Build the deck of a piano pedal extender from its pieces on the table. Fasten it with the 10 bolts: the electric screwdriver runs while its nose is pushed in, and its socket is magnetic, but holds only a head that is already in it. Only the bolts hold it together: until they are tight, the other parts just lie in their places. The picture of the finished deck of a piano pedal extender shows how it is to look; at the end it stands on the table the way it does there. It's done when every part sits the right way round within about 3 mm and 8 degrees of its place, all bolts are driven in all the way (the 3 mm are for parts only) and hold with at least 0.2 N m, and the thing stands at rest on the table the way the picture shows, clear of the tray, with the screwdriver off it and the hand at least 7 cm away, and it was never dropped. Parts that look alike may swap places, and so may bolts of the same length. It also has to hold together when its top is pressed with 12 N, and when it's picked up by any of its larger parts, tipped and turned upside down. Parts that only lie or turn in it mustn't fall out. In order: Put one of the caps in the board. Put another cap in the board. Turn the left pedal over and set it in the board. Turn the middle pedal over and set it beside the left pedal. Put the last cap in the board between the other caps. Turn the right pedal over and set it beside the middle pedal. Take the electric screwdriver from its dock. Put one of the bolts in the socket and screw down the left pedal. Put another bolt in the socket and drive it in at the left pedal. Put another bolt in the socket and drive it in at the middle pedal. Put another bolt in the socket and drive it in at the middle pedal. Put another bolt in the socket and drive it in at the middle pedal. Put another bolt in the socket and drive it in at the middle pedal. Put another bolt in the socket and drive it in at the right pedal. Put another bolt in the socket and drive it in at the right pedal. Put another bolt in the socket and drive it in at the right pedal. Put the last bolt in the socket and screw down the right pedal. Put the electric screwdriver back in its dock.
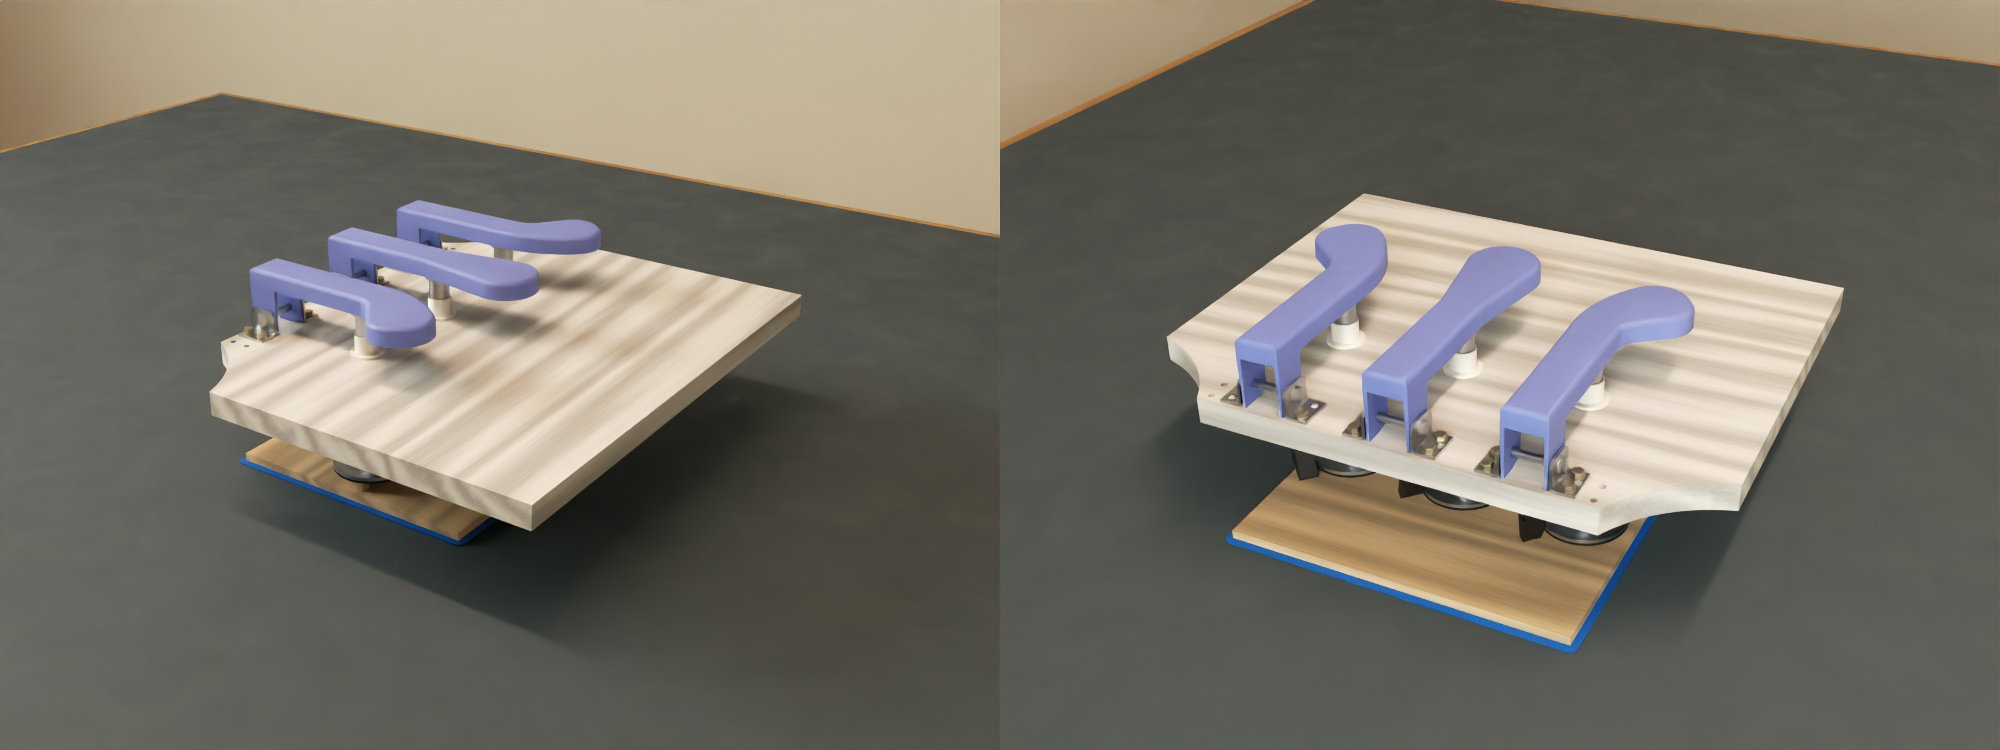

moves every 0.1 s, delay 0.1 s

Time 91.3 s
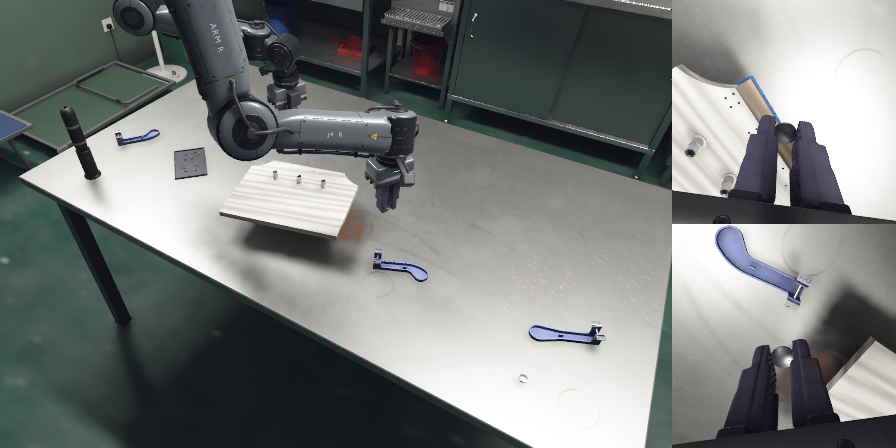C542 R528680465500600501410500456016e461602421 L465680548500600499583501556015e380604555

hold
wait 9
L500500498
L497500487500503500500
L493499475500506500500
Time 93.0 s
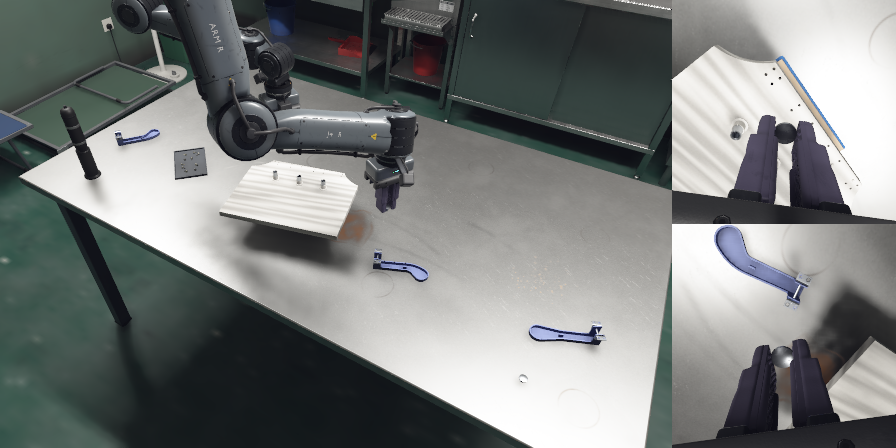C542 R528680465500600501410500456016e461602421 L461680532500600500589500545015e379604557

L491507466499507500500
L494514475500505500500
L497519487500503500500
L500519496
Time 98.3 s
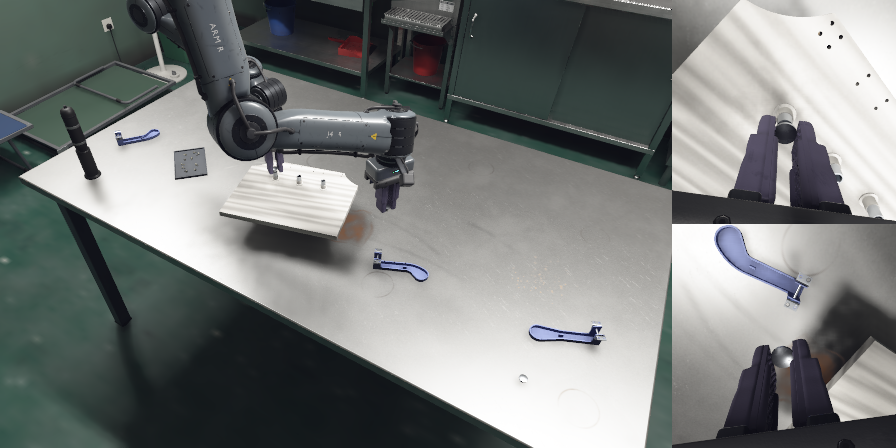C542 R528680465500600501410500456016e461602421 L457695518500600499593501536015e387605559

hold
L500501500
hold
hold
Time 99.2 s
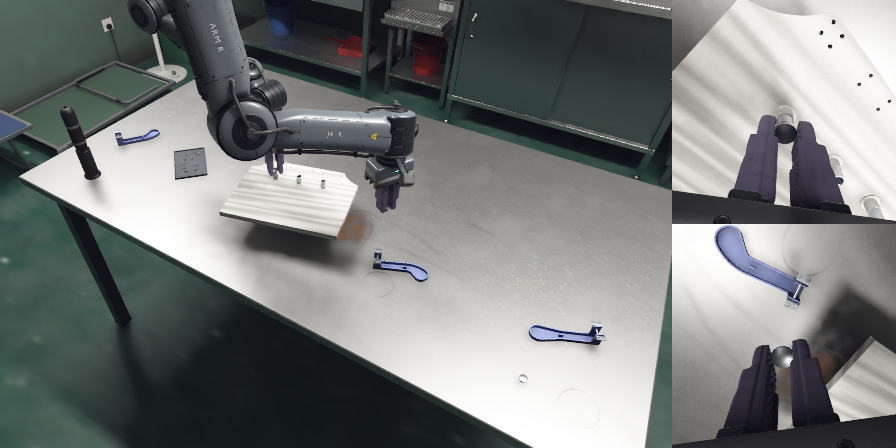C542 R528680465500600501410500456016e461602421 L457696518500600499593501536015e388605559

hold
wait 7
L500501500
L500502500
L500502499
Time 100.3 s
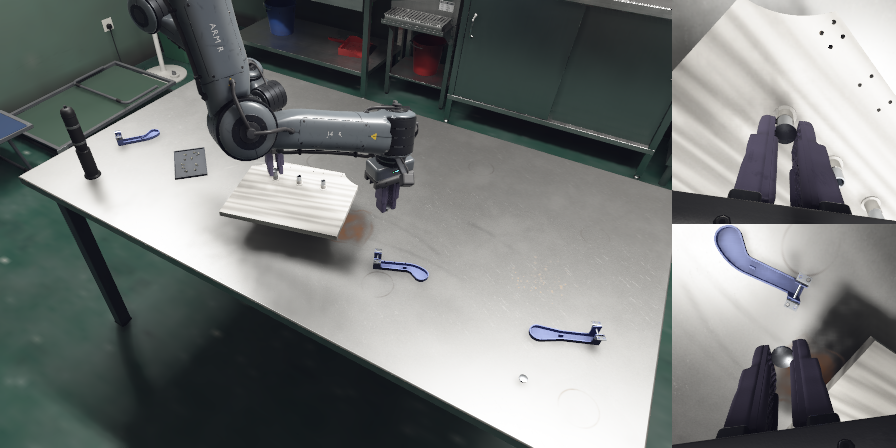C542 R528680465500600501410500456016e461602421 L457696518500600499593501536015e388605559

L500502499
L500502500
L500502500
hold
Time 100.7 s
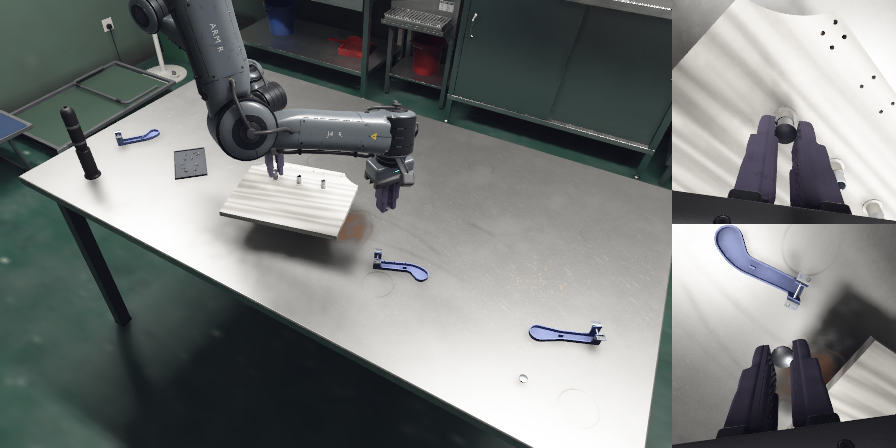C542 R528680465500600501410500456016e461602421 L457697518500600499593501536015e388605559

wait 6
L500501500500500500514
L500501500500500500511
hold
hold
hold
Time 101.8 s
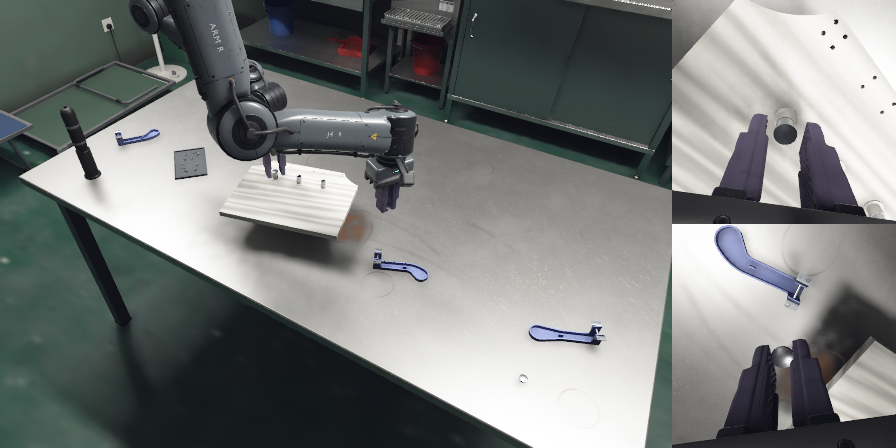C542 R528680465500600501410500456016e461602421 L457697517500600499593501536026e388605559

hold
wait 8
L500493500
L500480500
L500469500
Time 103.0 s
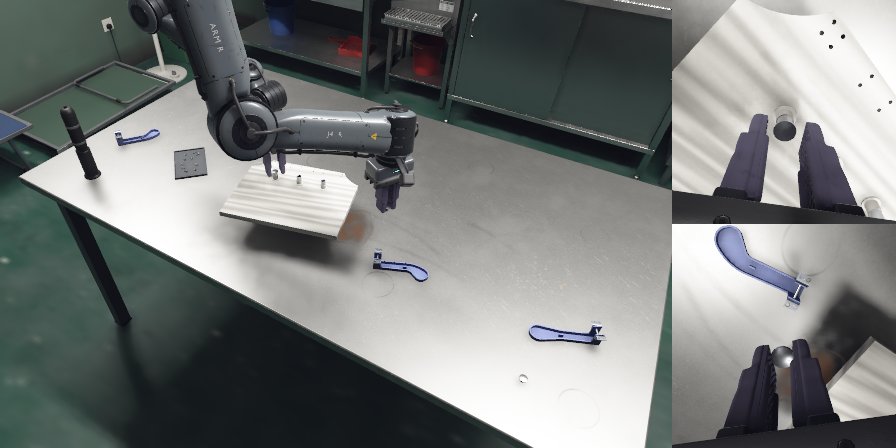C542 R528680465500600501410500456016e461602421 L457695518500600499593500536026e388605559

L500463500
L500464500
L500470500
L500481500
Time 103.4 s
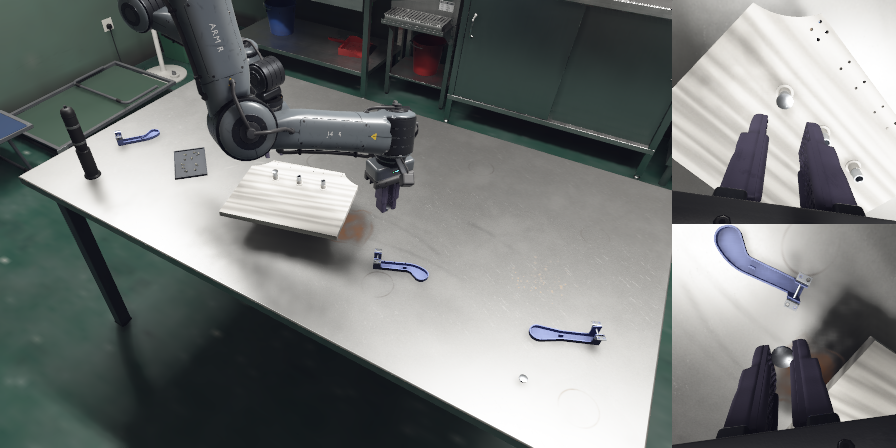C542 R528680465500600501410500456016e461602421 L457679518500600499593500536026e382604559

L500492500
hold
hold
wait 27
R499500501500501500500 L500499501500499500500
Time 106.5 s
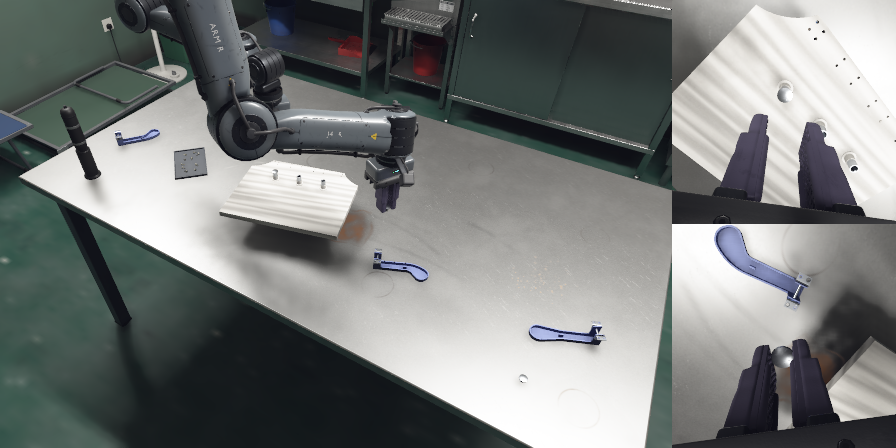C542 R528680465500600501410500456016e461602421 L457676518500600499593500536026e381604558

R492500510500509500500 L501496512501490499500
R483500521500521500500 L502491526503478498500
R474501531500530500500 L501487538505469498500
R471500535500534500500 L502486544506464497500
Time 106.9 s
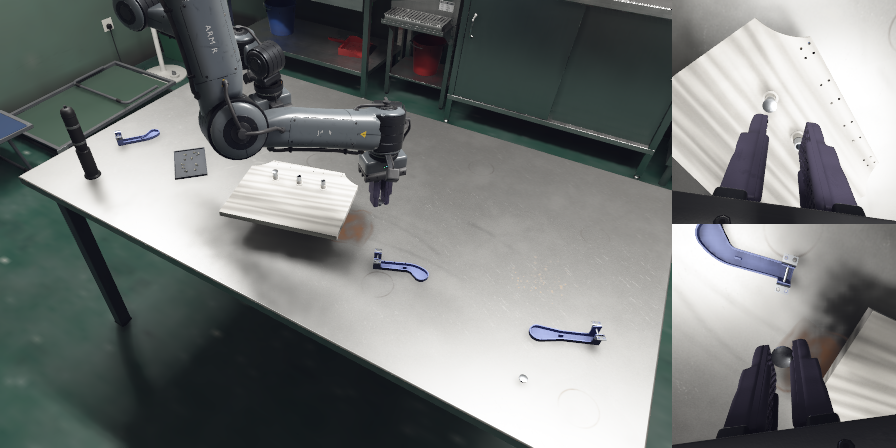C542 R522680473500600501402500483016e454604425 L457672527501600504579497561026e377603562

R471500537500536500500 L503485546506461495500
R471500538500537500500 L503485546506461494500
R470499538500537500500 L503485546506461493500
R470500538500536500500 L504484546505461492500
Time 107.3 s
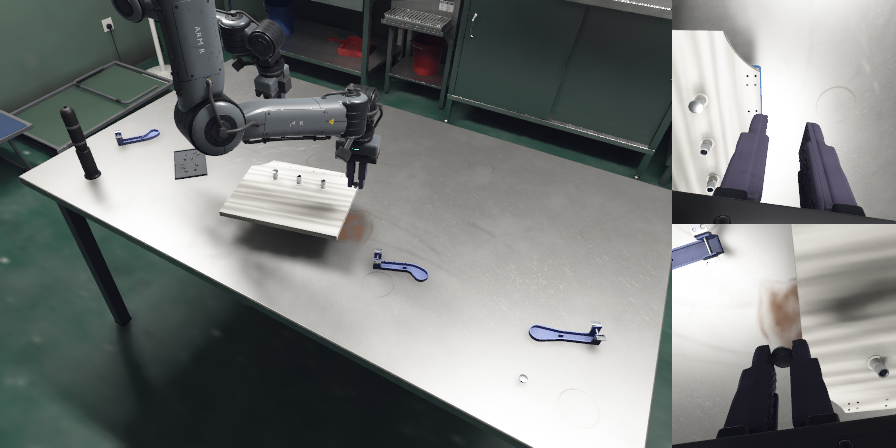C542 R509680489500600501407500538016e445605430 L459666546505599514530485594026e374601572

R471500538500536499500 L503484547505462492500
R471500537500536500500 L502484546505462491500
R474504533501533500500 L503484546504462489500
R478510528501527500500 L504484546504463488500
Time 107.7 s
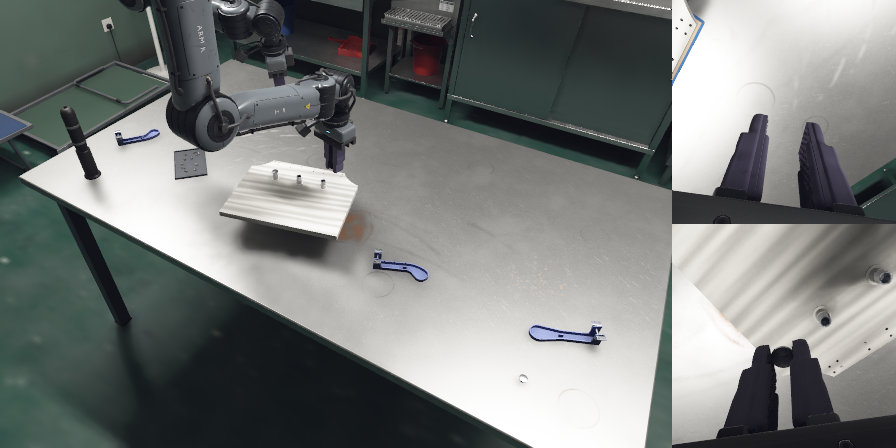C542 R499680502501600501435500576016e443605432 L461660563507597523477479595026e373598579

R487517516500517500500 L504484545504463488500
R495522506 L504483546504463487500
R499516501 L504484546503463486500
R500506500 L503484545503464485500
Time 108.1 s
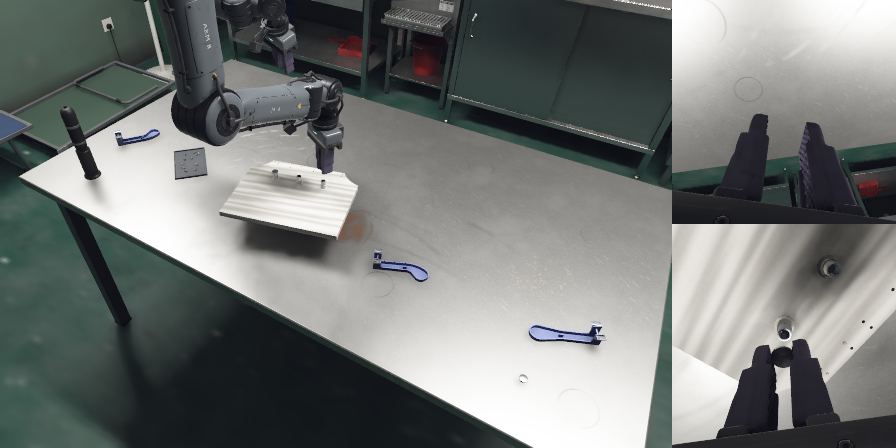C542 R494688508501600501453500588016e444605437 L464652586510594534421487560026e373594588

L502485539503469486500
L502488532503476489500
L502494519502486494500
L501498507501495498500
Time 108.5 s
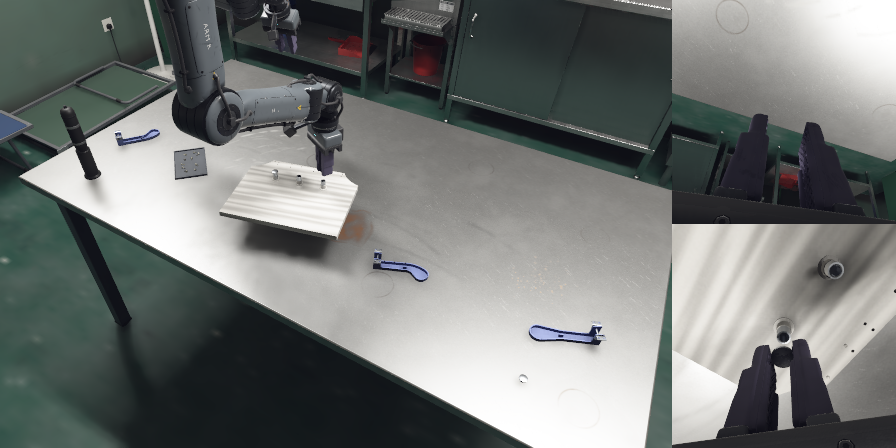C542 R494688508501600501452500588016e444605437 L465647600511590541404500527026e373592592

hold
hold
hold
hold
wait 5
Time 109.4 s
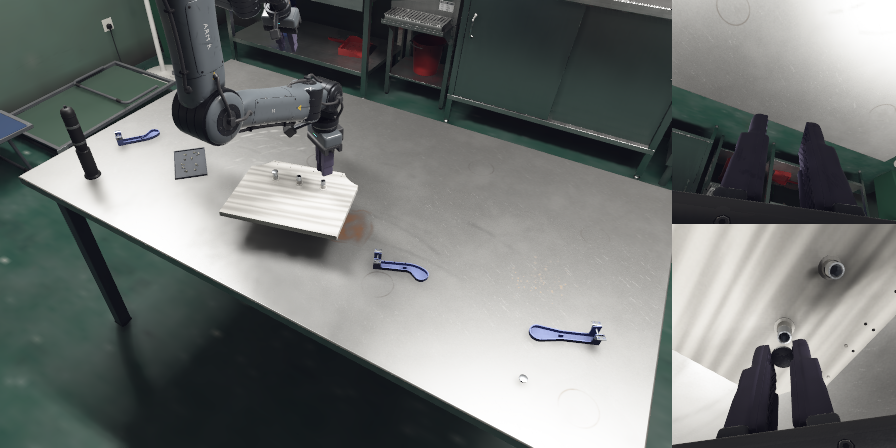C542 R494688508501600501452500588016e444605437 L465647600511590541403500526026e373592592

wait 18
R500501500
R500507500
R500513501
R499513501
R499509501
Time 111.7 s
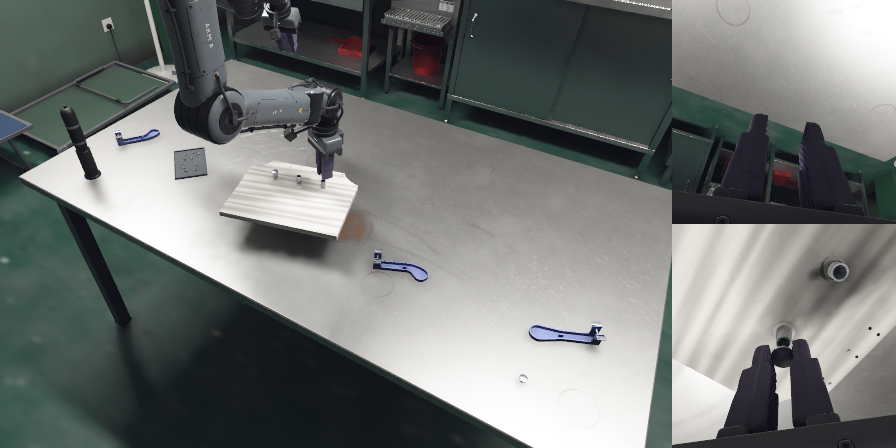C542 R494692508501600501452500588016e445605438 L465647600511590541403500526026e373592592

R500506500
hold
R501501500
R500501500
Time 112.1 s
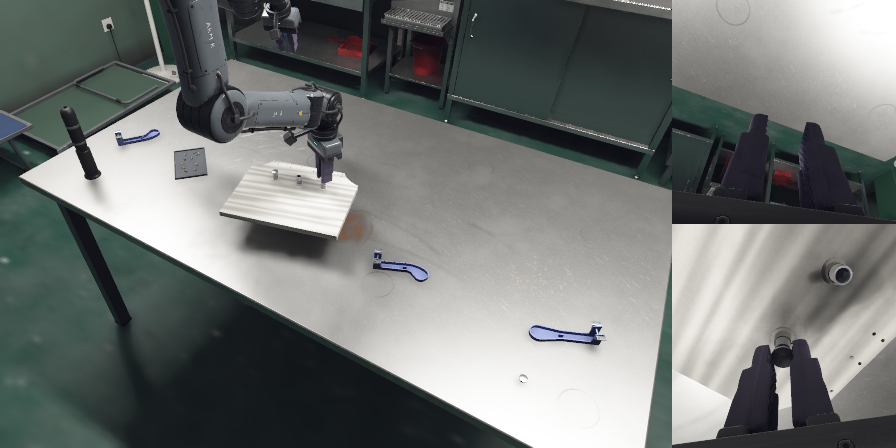C542 R494694508501600501452500588016e446605439 L465647600511590541403500526026e373592592

R500501500
R500501500
R500502500
hold
R500501500
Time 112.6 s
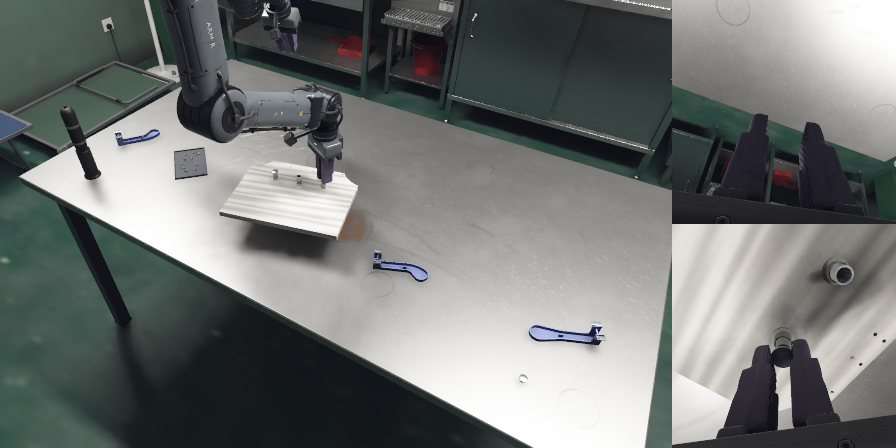C542 R494695508501600501452500588016e446605439 L465647600511590541403500526026e373592592

R500501500
hold
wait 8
R500501500
hold
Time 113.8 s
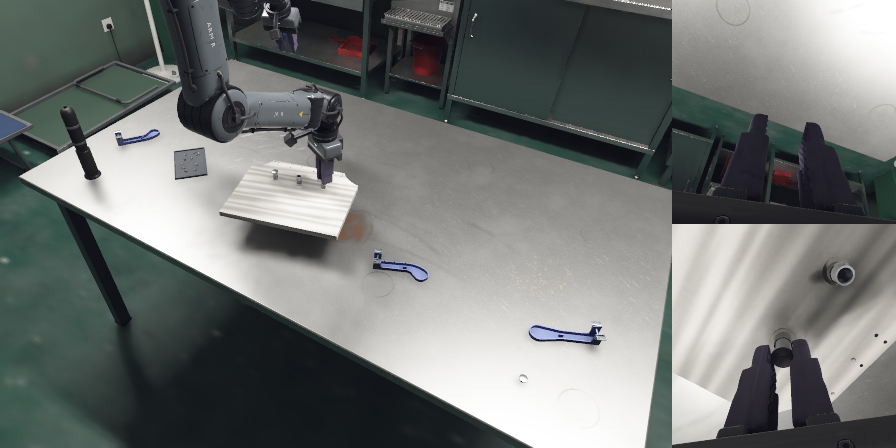C542 R494695508501600501452500588016e446605439 L465647600511590541403500526026e373592592

R500502500
R500502500
R500502500
R500502500
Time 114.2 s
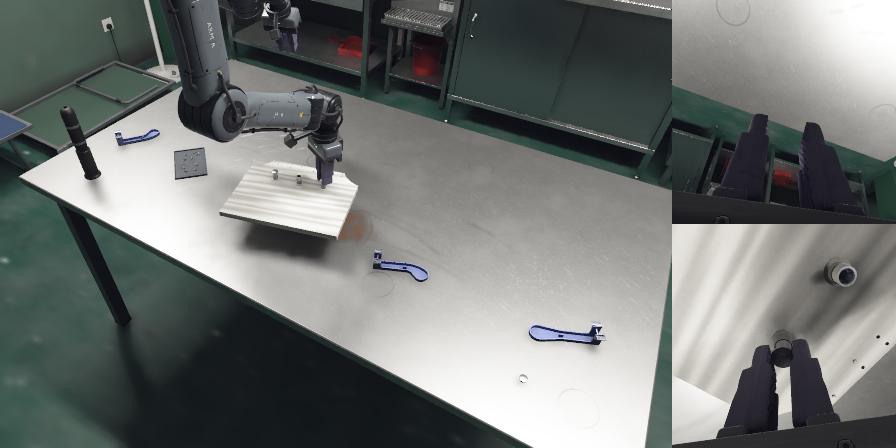C542 R494696508501600501452500588016e446605440 L465647600511590541403500526026e373592592

hold
R500501500
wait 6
R500501500500501500515
R500501500500501500511
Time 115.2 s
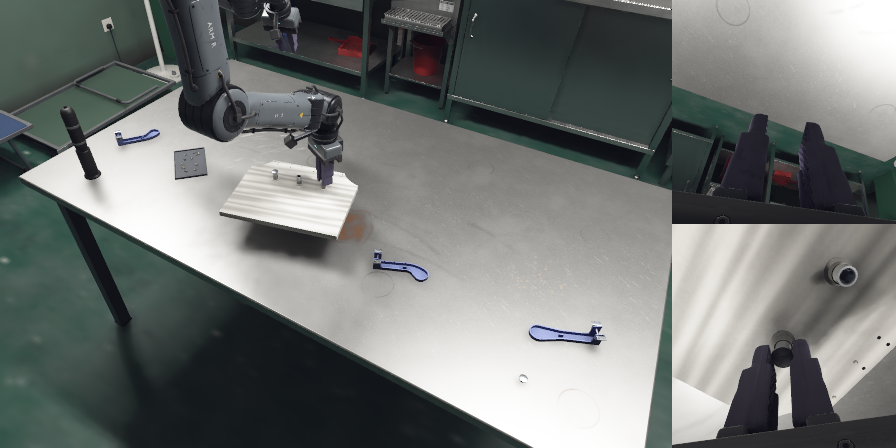C542 R494696508501600501453500588016e446605440 L465647600511590541403500526026e373592592

R500501500500500500500
hold
hold
hold
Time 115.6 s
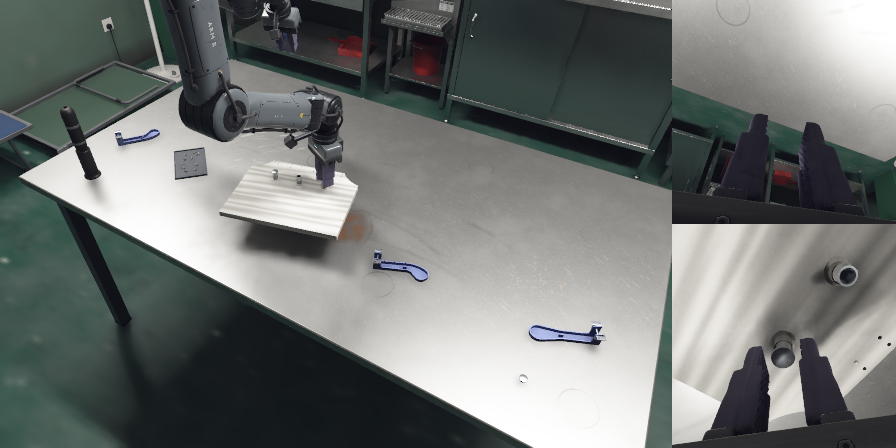C542 R494697508501600501453500588027e446605440 L465647600511590541403500526026e373592592

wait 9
R500493500
R499481500
R499470500
R500463500
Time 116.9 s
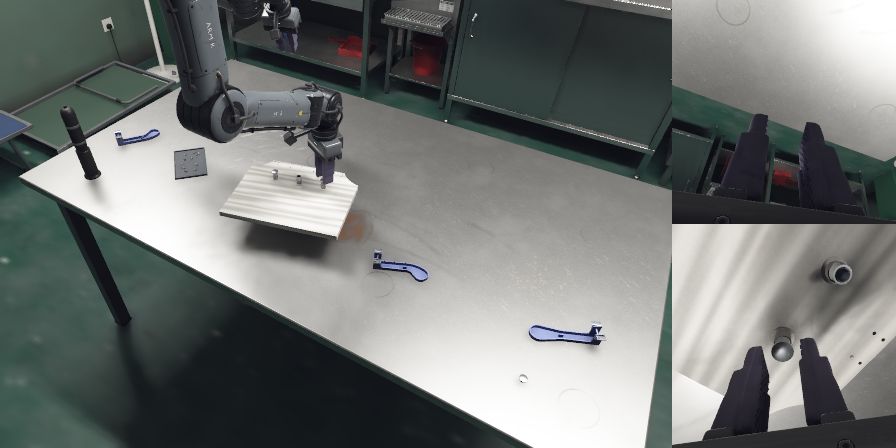C542 R493691508501600501453500588027e444605437 L465647600511590541403500526026e373592592

R500463500
R501469500
R500481500
R500492500
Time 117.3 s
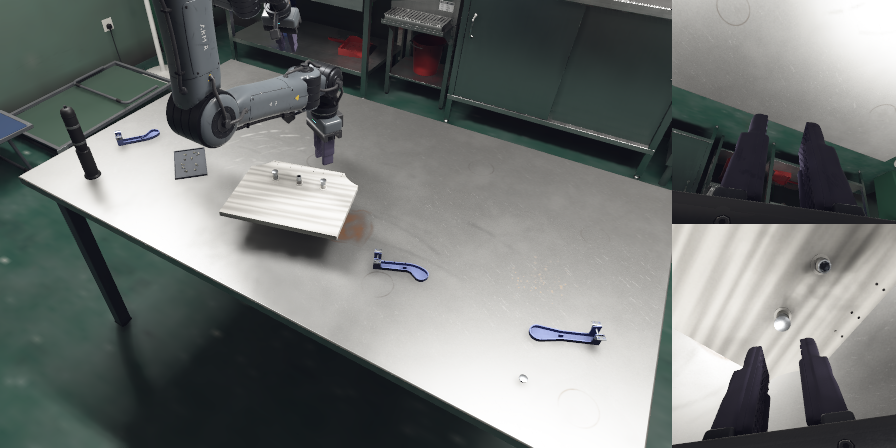C542 R493677508501600501453500588027e442605435 L465647600511590541403500526026e373592592

hold
hold
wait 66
B500499501
B501496507
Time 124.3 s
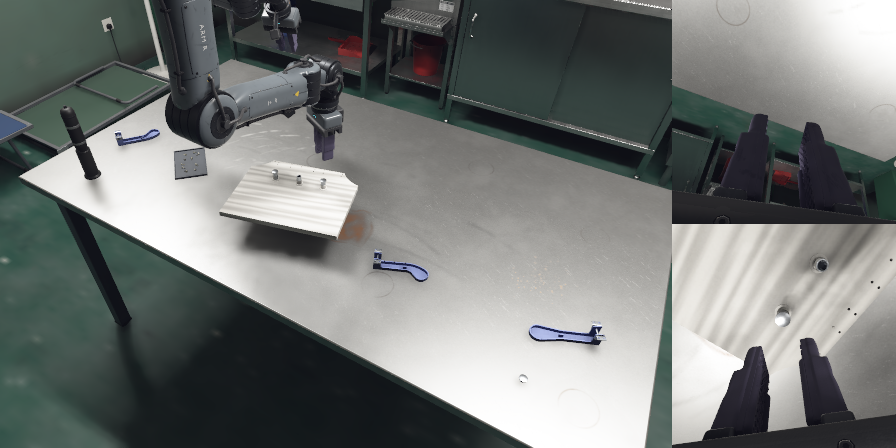C542 R493675508501600501453500588027e442605435 L465647600511590541403500526026e373592592

B502489517
B503481528
B504473538
B505467548
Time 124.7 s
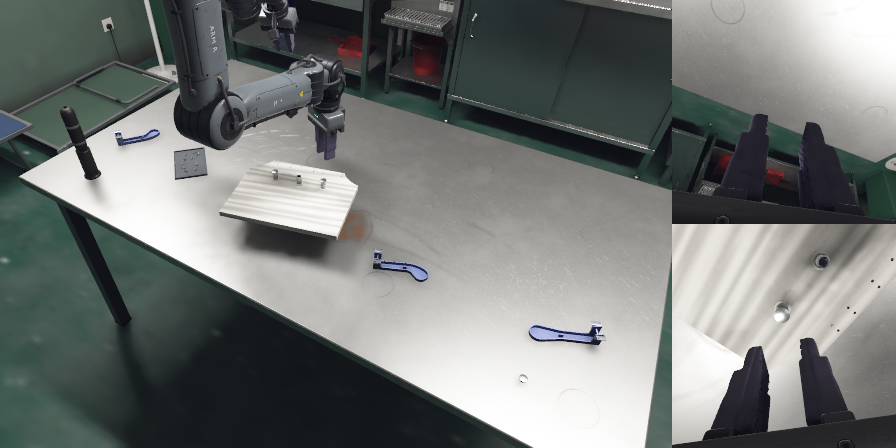C542 R496675509501600501447500585027e451605431 L462647599508590542402500520026e370592582

B506461557
B508457564
B509453570
B510451574
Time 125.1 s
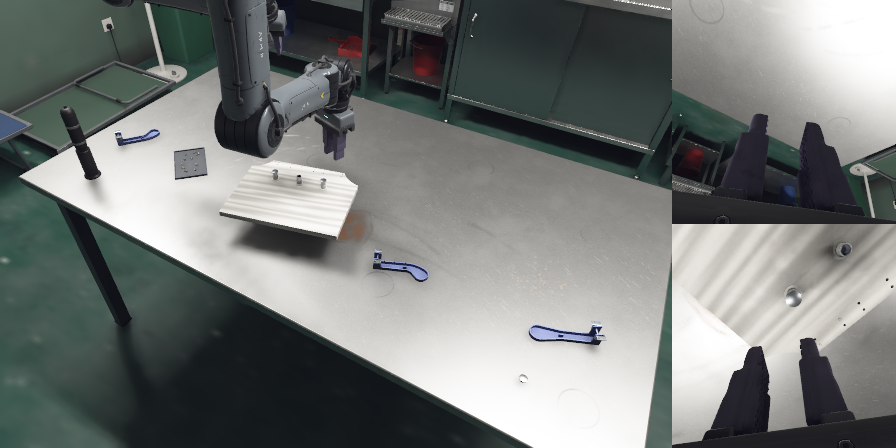C542 R502675509501600501433500574027e473605425 L452647592501590543400500502026e364592558

B510449576
B510448577
B510449576
B510451574
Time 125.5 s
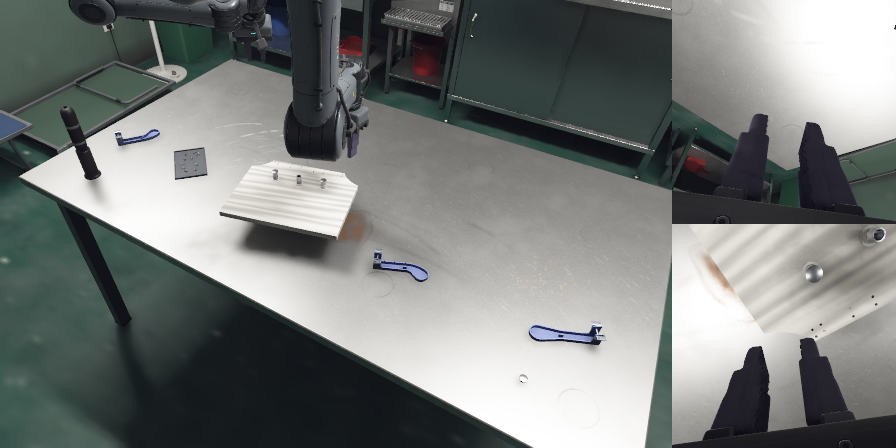C542 R508675512501600501419500559027e494605424 L443647582492590542402500482026e364592535

B509454570
B508458564
B506462556
B505468547
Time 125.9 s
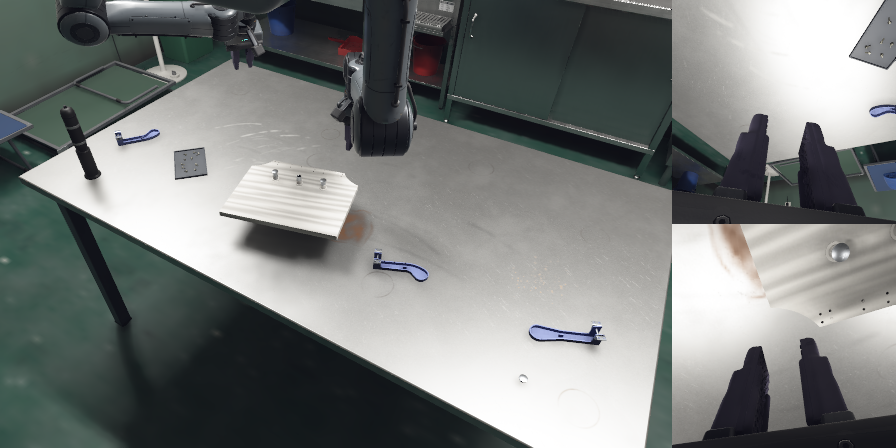C542 R515675517500600501408500538027e525605428 L435647570483590539409500459026e370592503

B504474539
B503481529
B502489517
L499500500 B500496507
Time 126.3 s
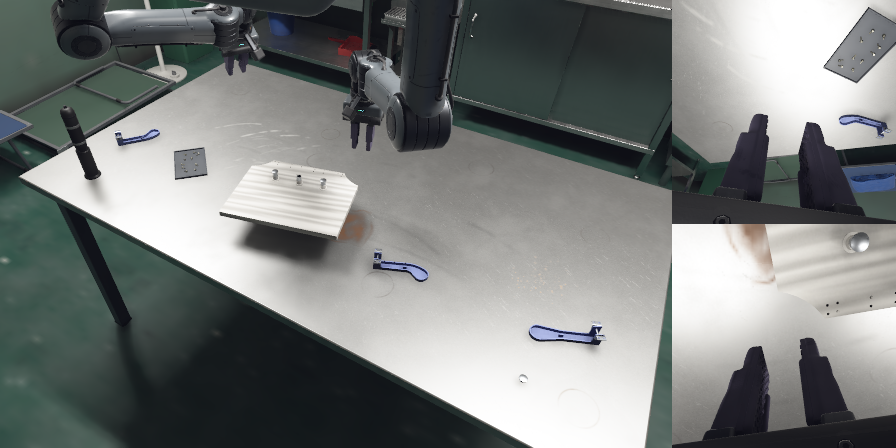C542 R518675519500600501404500528027e535605432 L432647563478590537414500449026e374592492

B497496507
B493491516
B488484528
B483478539
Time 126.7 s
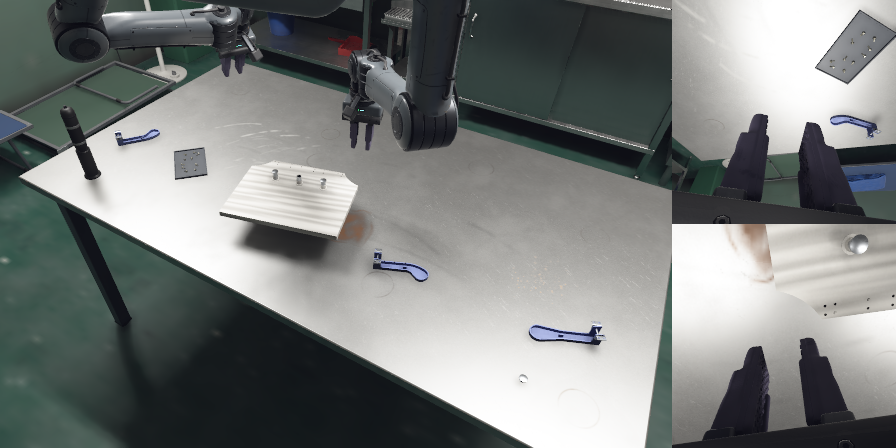C542 R517675519500600501403500524027e538605431 L430647559477590536416500446026e375592483

B479472550
B476467558
B474463565
B472460570
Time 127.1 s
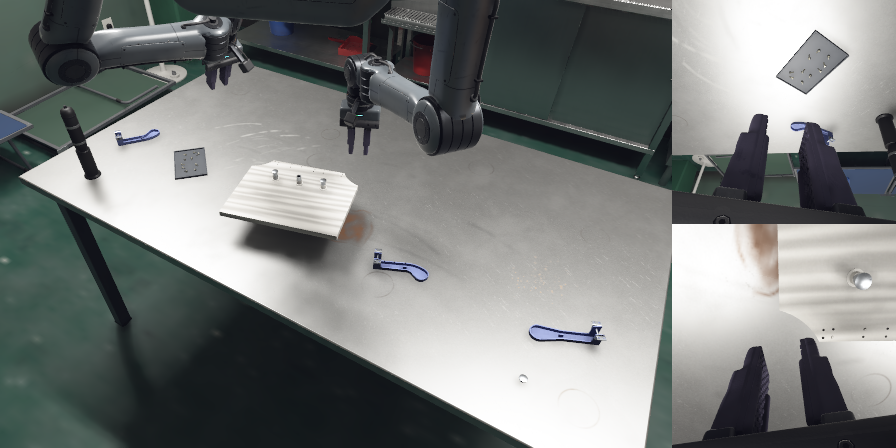C542 R514675512500600501400500508027e550605429 L422647538471590532426500433026e380592452

B471458574
B470457577
B469456578
B470457576
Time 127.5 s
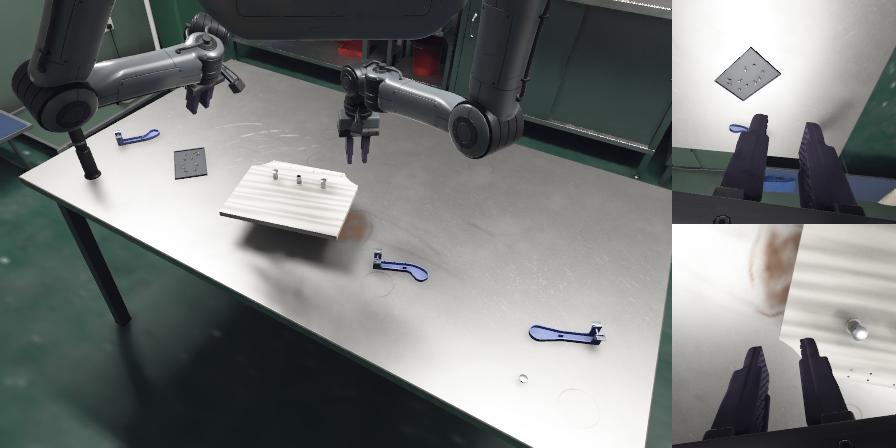C542 R513675503500600501401500488027e563605429 L417647510466590526440500420026e391592422

B471458573
B473461568
B475465562
B478469555
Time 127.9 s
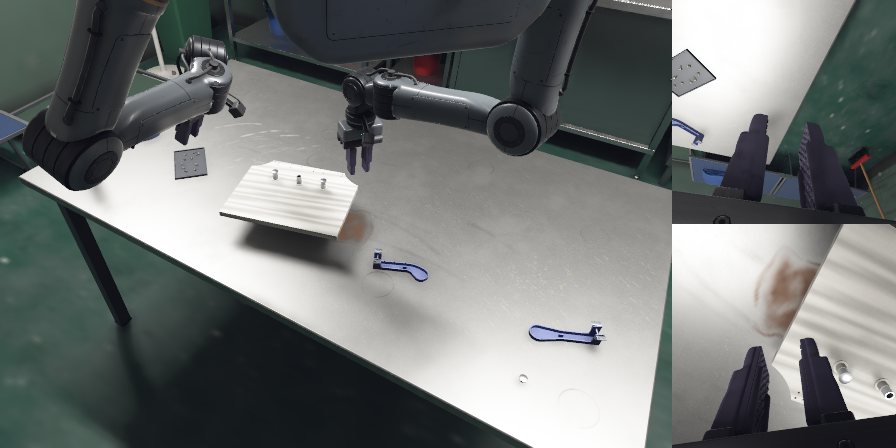C542 R514675492500600501407500464027e582605433 L419647476461590516462500408026e419592380

B481474546
B485480536
B490487525
B494493514
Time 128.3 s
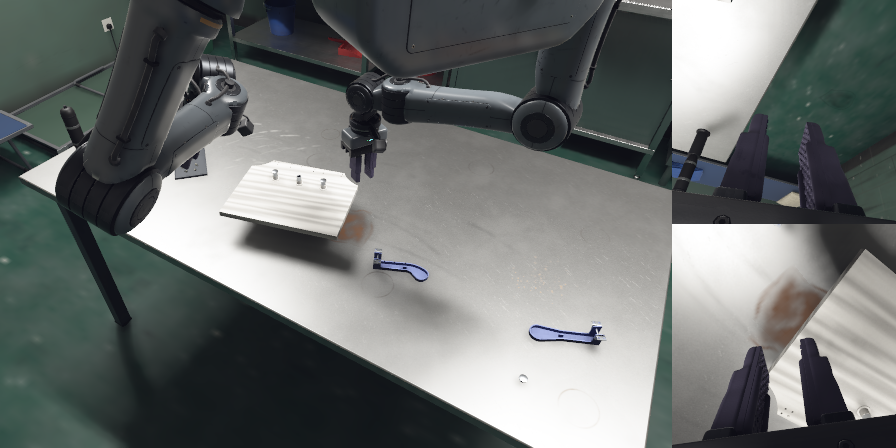C542 R515675487500600501412500453027e589605436 L424647459459590511474500404026e431592367

hold
hold
hold
hold
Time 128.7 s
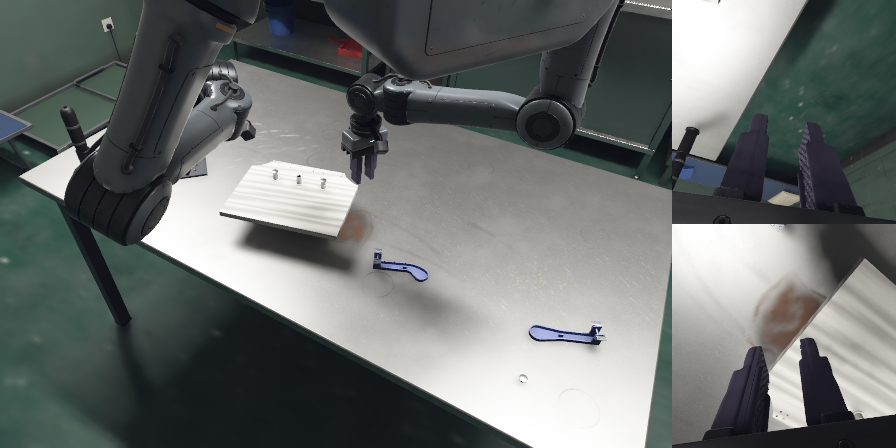C542 R515675486499600501413500451027e590605437 L424647456458590510476500403026e434592365

hold
hold
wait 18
R500500500500500500540
R504502497501490502540
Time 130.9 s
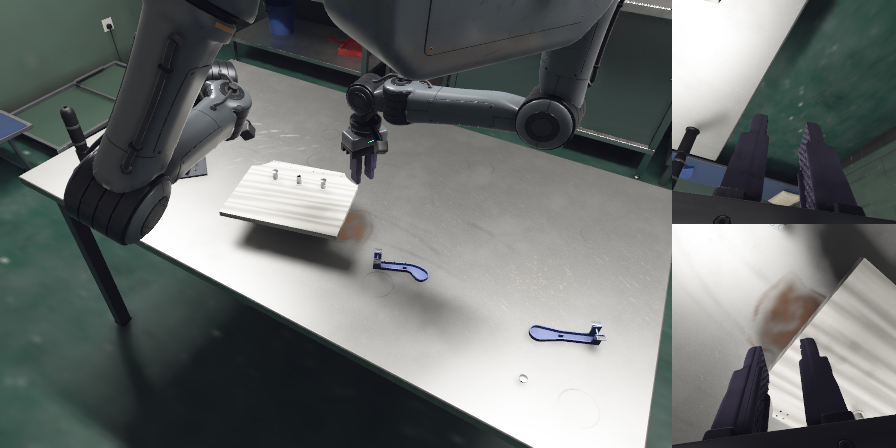C542 R515675486499600501413500451027e590605437 L424647456458590510476500403026e434592364

R509506493501476504540
R514509490503465506540
R514509488504459508529
R516510487506456508500
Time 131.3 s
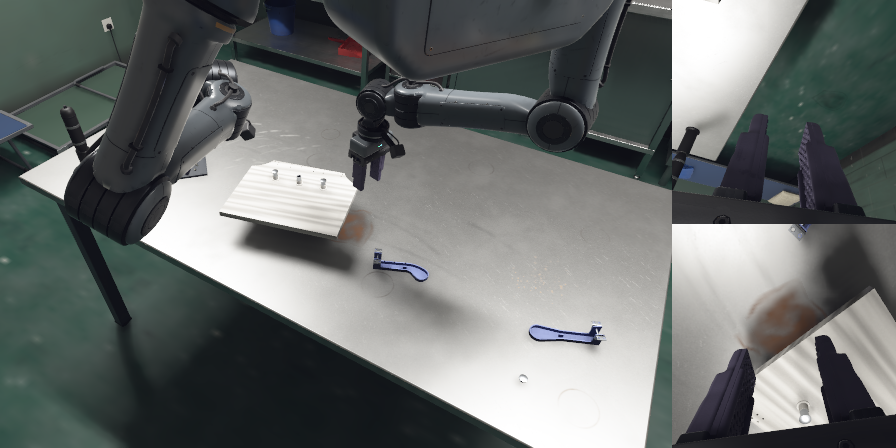C542 R519678483492600503439497421062e599604433 L424647456458590510476500403026e434592364

R516511487507455508500
R516510487509455507500
R516510486510456507500
R517511487512456507500
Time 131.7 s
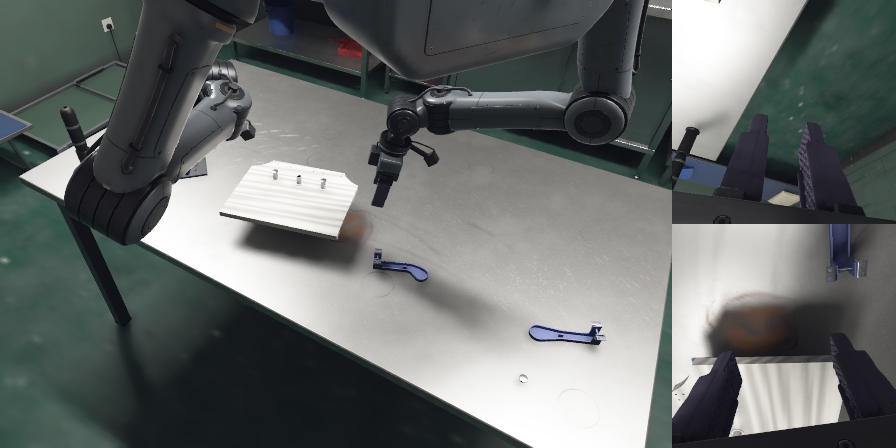C542 R524682477480598504495503400070e612601438 L424647456458590510476500403026e434592364

R516510487513456507500
R516510487514457507500
R516510487516458507500
R517511487518458506500e519484517
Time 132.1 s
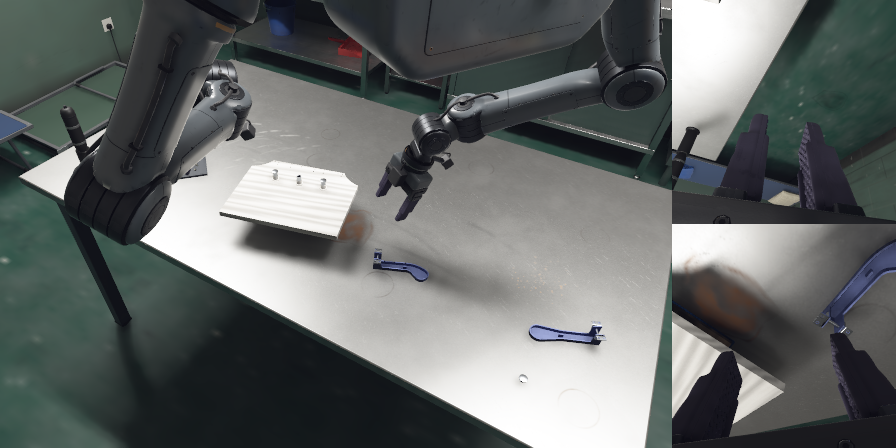C542 R532687469465594506562528427070e630591456 L424647456458590510476500403026e434592364

R516510487519458505500
R516509487521459505500
R517509487522460506500
R517510487524460505500
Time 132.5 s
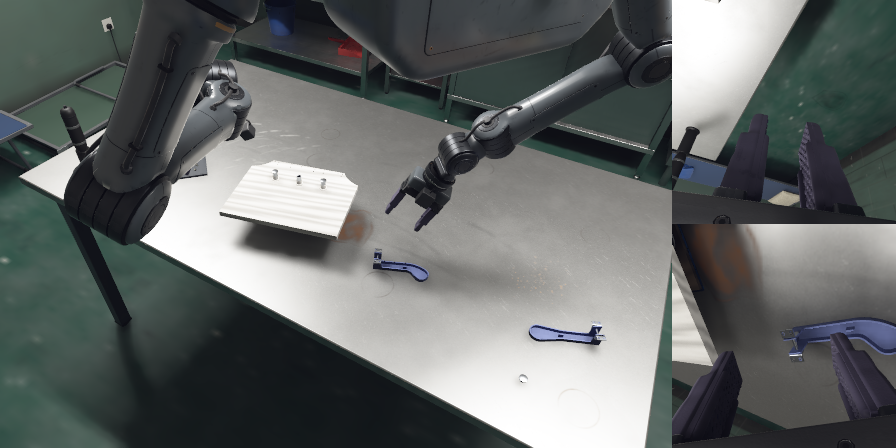C542 R538690463455589507587545480070e635587460 L424647456458590510476500403026e434592364

R516509488525461505500
R516509487526462504500
R517510487528463504500
R515510487529464504500
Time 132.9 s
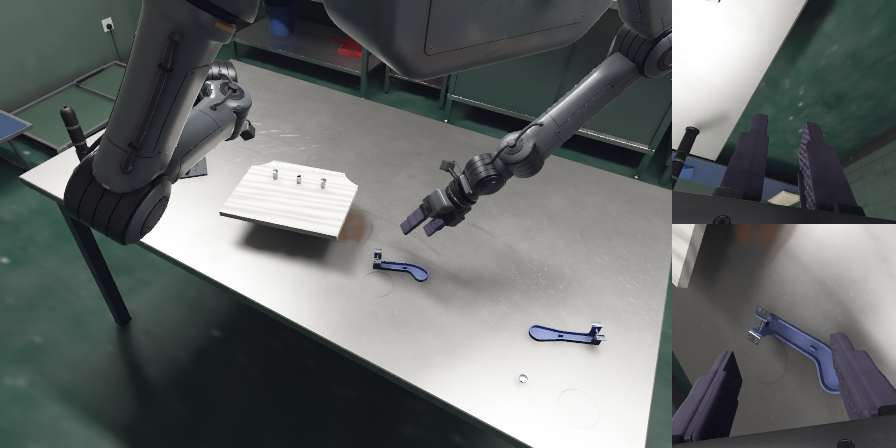C542 R547695457444582509575545548070e637584462 L424647456458590510476500403026e434592364

R514510487530465504500
R507515489529468503500
R498523492526473502500
R487525497517483502500
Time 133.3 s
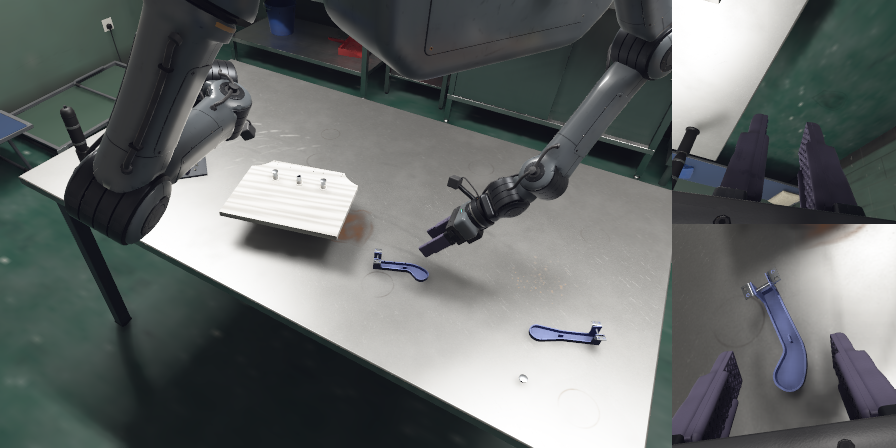C542 R554703451433573512530511595070e632588460 L424647456458590510476500403026e434592365

R482523501507493501500
R487515503
hold
R500501500
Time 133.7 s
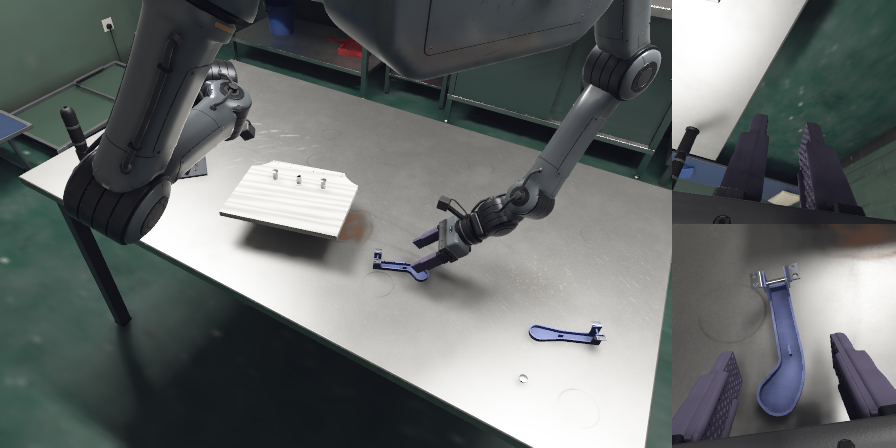C542 R548711452430571513519501598070e625594458 L424647456458590510476500403026e434592365

hold
hold
hold
hold
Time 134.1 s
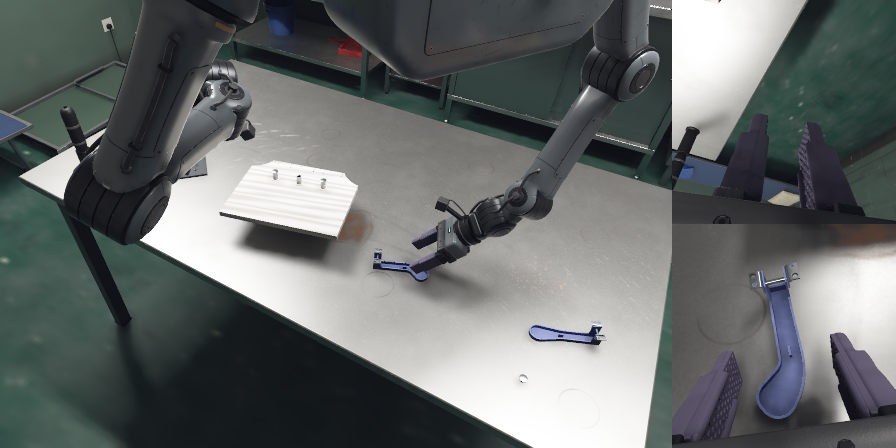C542 R548711452431571513519501598070e624594458 L424647456458590510476500403026e434592364

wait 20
R498502501500499500467
R491510503500497500500
R485516504500496500500
R484515503
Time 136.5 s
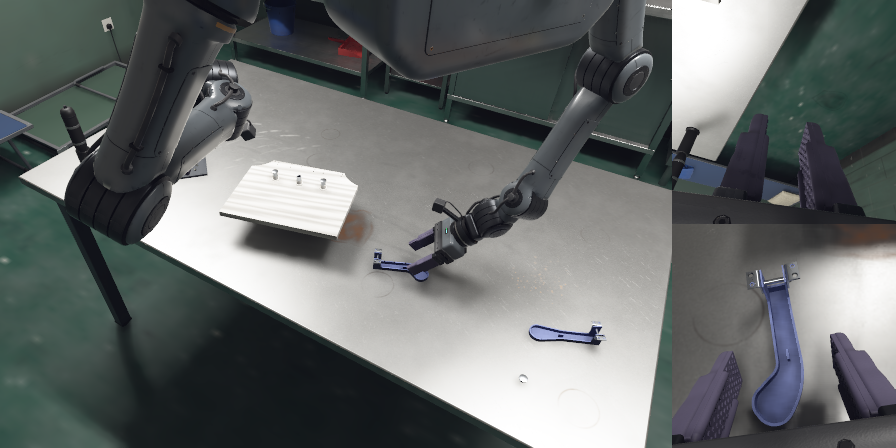C542 R544715453430571511516501599069e619596458 L424647456458590510476500403026e434592364

R488512502500499499500
R490510502500499499500
R490508502
R494505501
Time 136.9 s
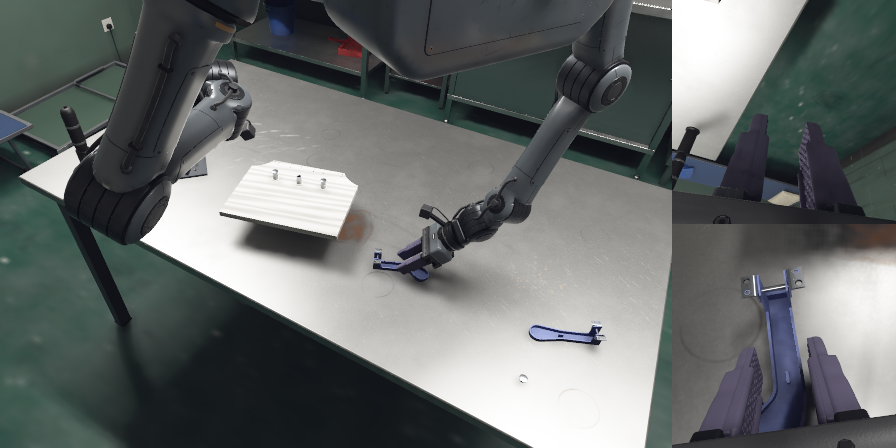C542 R539720454430571510514501599037e612599456 L424647456458590510476500403026e434592364

R499503500
R501502500
hold
R500501500
